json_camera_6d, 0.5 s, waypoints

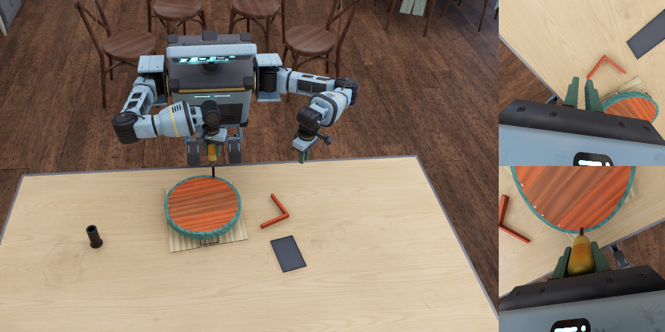R -148 -51 1817, -2 70 71, -98 -16 13, 35. L 210 -28 1770, -2 70 72, -64 54 -55, 13. Base. Camera 1495, 3 -70 -71
{"right": {"position": [-0.148, -0.051, 1.817], "rotation": [-0.205, 0.696, -0.688, -0.979, -0.161, 0.129], "gripper": 0.035}, "left": {"position": [0.210, -0.028, 1.770], "rotation": [0.771, 0.468, -0.432, -0.636, 0.541, -0.549], "gripper": 0.013}, "base": [0.000, 0.000, 0.000]}

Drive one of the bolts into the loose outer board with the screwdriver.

{"right": {"position": [-0.152, -0.047, 1.824], "rotation": [-0.197, 0.697, -0.689, -0.980, -0.155, 0.123], "gripper": 0.020}, "left": {"position": [0.210, -0.028, 1.770], "rotation": [0.771, 0.468, -0.433, -0.637, 0.542, -0.549], "gripper": 0.013}, "base": [0.000, 0.000, 0.000]}
